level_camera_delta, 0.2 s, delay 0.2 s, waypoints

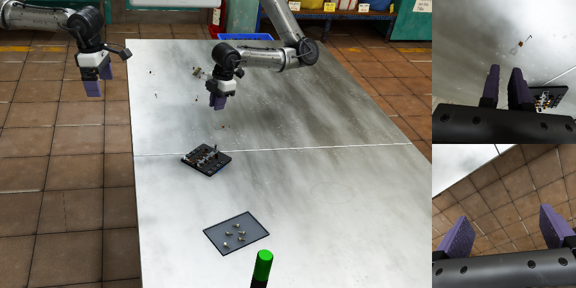R -271 625 1126, 15 99 -2, -12 0 -99, 94. L 73 780 1323, -8 99 -6, 62 0 -79, 16. Base. Camera 867, 5 58 81, 100 -9 0

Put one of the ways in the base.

R500500500501500500500 L536513492501539501500 B501500500
